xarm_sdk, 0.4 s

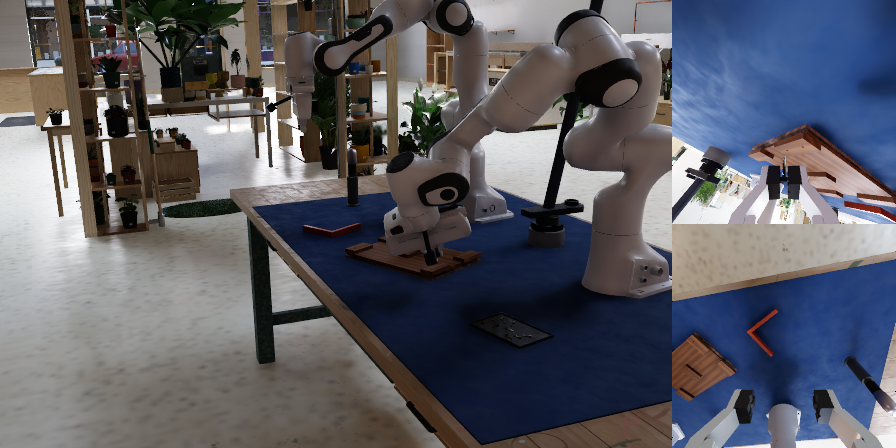R 591 -454 330, 0 0 -100, -17 -99 0, 50. L 452 194 88, -42 -25 -87, 85 -44 -29, 6. Camera 1180 1678 610, -30 -92 -26, -95 32 -3
right.set_servo_cartesian([591.1, -454.0, 329.8, -179.8, 0.1, -9.6])
right.set_gripper_position(533)
left.set_servo_cartesian([452.2, 194.2, 87.9, -161.7, 23.8, 70.4])
left.set_gripper_position(65)

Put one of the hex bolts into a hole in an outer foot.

right.set_servo_cartesian([591.1, -454.1, 329.9, -179.8, 0.0, -9.6])
left.set_servo_cartesian([439.6, 147.1, 80.0, -177.7, 36.0, 61.6])
left.set_gripper_position(5)
